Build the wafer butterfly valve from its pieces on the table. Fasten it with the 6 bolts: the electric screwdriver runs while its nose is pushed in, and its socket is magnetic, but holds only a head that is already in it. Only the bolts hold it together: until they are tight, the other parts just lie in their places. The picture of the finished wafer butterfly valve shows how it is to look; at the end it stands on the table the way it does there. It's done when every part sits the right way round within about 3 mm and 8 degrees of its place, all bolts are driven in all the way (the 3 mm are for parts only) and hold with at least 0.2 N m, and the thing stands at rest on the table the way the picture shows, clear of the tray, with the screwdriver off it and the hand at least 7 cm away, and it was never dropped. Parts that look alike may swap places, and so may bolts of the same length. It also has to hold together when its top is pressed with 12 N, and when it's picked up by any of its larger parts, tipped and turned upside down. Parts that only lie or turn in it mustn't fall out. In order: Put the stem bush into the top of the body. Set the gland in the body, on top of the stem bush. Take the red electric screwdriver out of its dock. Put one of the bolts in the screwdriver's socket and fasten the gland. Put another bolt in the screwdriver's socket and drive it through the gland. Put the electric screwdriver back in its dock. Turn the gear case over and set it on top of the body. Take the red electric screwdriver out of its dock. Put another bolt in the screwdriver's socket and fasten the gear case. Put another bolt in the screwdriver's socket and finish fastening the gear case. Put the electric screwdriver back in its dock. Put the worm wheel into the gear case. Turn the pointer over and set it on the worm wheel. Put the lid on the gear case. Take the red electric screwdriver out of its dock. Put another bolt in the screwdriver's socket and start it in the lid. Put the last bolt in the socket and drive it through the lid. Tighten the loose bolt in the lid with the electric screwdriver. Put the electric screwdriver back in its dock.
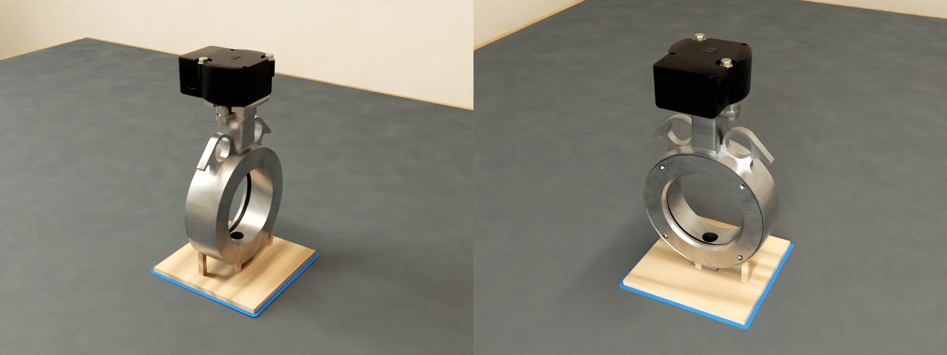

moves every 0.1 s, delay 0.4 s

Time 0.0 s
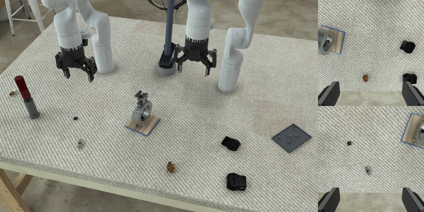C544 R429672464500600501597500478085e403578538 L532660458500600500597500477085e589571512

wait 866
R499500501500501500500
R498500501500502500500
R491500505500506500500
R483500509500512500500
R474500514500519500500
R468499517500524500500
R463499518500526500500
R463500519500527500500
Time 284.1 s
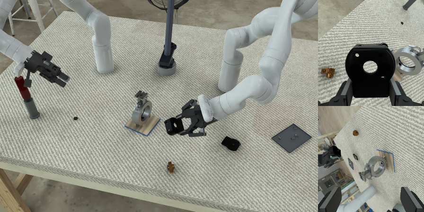C544 R417680467583552481464577553082e381589533 L517696432426565518478451585049e615598468

R543500487511503475500 L458478525515495515500
R543500487511502475500 L465481521513496513500
R542500487511501476500 L472484517510497510500
R541500488510500479500 L483490510507498507500
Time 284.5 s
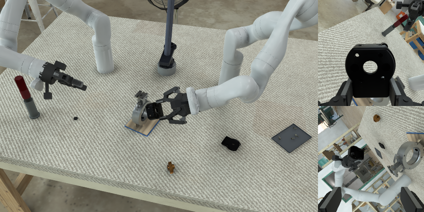C544 R436679461595523478498574567082e373601522 L498686443413543522483431570049e618605463

R538499489508499482500 L492495505
R531498492505499488500 L497498502
R522498494503500494500 L499499501500500501500
R513498497
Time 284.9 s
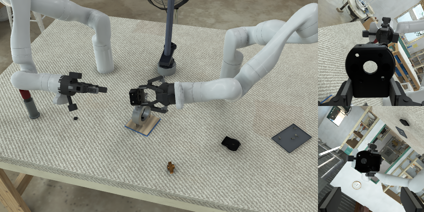C544 R454679455597492478523559578082e369618508 L484678451406525523492418556049e620614456

R507500499
hold
hold
hold
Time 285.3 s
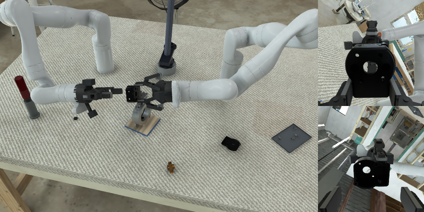C544 R465678452595479478530550582082e371625501 L483678452405522523493417555049e621616455

hold
hold
hold
hold
hold
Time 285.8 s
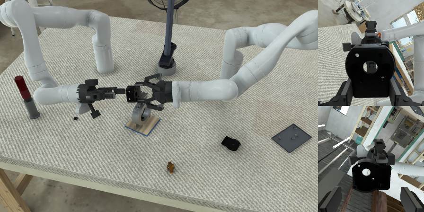C544 R467678452595480477530550582082e371625501 L483678452405522523494417555049e621616455

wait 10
R501500500
R503499499
R508499499
R513498497500501499500
R516497497
R516497497
R514497497
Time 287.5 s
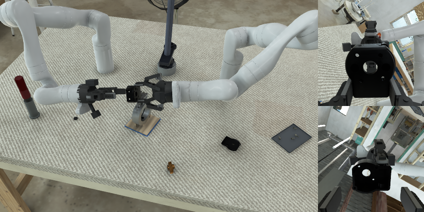C544 R468678451595480477530550582082e372625501 L483678452405522523494417555049e621616455

R512497498 L500500500
R510498498
R509498498
R506499498
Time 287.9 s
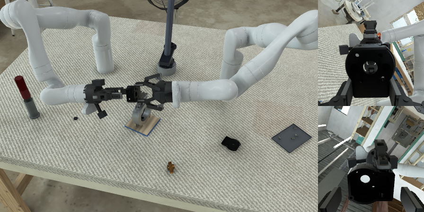C544 R475676450595479477531549581082e375625498 L483678452405522523494417555049e621616455

R503499499
hold
hold
R500500500
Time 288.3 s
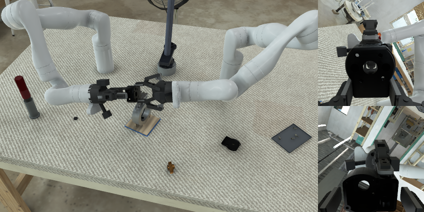C544 R478676449595479477531549581082e377625497 L483678452405522523494417555049e621616455

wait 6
R500500500500500500490
hold
hold
hold
R500500500500500500489
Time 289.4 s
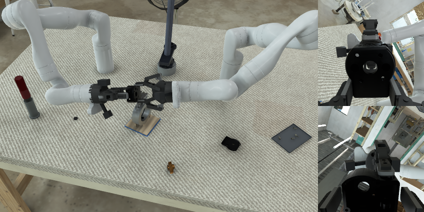C544 R479676449595479476531549581082e377625497 L483678452405522523494417555049e621616455

hold
hold
hold
R501500500500500500491
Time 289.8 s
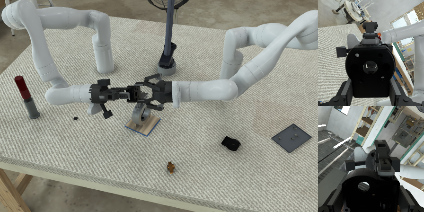C544 R479676449595479476531549581069e377625497 L483678452405522523494417555049e621616455

hold
hold
hold
R500500500
hold
hold
L500500500500500500514
L500500500500500500513
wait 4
